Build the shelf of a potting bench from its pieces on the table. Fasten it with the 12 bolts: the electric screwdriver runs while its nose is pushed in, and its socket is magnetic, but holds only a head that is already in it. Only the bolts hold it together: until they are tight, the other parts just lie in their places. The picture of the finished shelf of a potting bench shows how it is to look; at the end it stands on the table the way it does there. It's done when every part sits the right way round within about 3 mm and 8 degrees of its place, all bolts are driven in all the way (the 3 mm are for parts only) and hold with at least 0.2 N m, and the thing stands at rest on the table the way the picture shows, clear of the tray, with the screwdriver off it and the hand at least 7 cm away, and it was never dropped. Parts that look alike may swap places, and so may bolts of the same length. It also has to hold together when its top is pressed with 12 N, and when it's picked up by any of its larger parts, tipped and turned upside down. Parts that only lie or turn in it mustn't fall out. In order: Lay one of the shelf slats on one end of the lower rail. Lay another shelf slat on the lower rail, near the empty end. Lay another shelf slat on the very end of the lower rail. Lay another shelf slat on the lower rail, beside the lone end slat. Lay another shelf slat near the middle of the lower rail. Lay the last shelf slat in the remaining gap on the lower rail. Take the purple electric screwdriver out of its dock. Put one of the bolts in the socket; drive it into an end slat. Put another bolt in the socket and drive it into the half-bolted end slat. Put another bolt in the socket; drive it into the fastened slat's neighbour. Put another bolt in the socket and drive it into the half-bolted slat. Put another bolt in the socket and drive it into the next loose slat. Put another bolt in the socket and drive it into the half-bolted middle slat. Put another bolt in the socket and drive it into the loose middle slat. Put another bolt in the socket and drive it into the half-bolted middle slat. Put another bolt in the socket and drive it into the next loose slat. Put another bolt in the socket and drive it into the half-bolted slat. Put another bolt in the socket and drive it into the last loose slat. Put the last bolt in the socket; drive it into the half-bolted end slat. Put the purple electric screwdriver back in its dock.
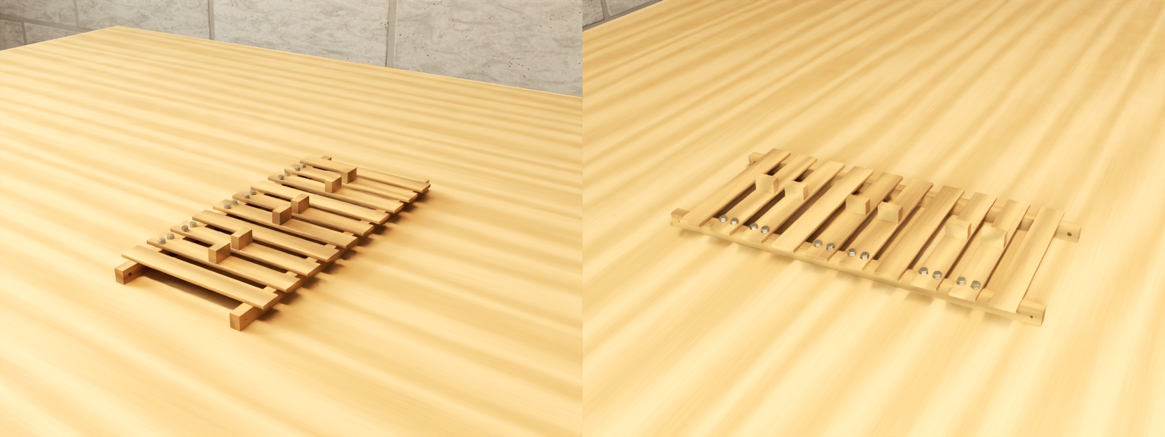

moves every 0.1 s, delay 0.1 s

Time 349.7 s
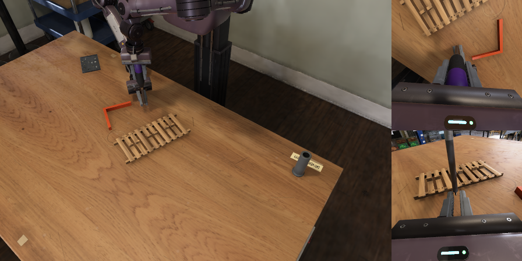C548 R445726493528528408405500470007e395653601 L445688493500600500400500498031e500590453

R500500505
R498499509
R497499515 L501497500
R495499522 L503494500
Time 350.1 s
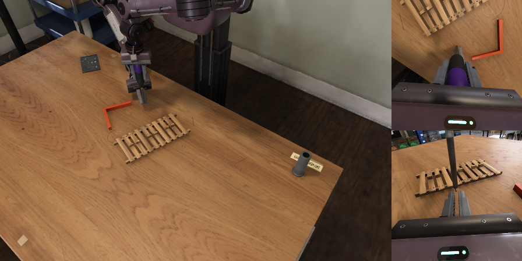C548 R444726496528528408404500470007e395652602 L445688493500600500400500498031e500590453

R490499528502501497500 L507492499500501500500
R483499532507504491500 L517493495500503500500
R477499533512507484500 L527497491500505500500e521494489
R475500531516509480500 L536501487500506500500
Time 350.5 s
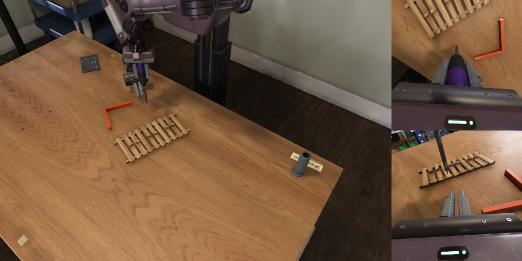C548 R438726509527532409404511475007e394645610 L450686491500600500400500501031e504588451

R474501528517510478500 L540503486500507500500
R473501527518512477500 L537505487500506500500
R473500526518514478500 L530506490500505500500
R473500526518515479500 L523508492500504499500e517501494
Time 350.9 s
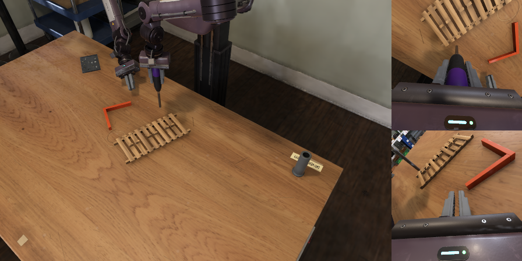C548 R426726522526546415412547499007e392632618 L465688485499600500401499510031e517587444

R473501527518516479500 L516508495500503499500
R473500526518517479500 L508506498
R474500526517518479500 L503504500
R474500526517519480500 L502502500
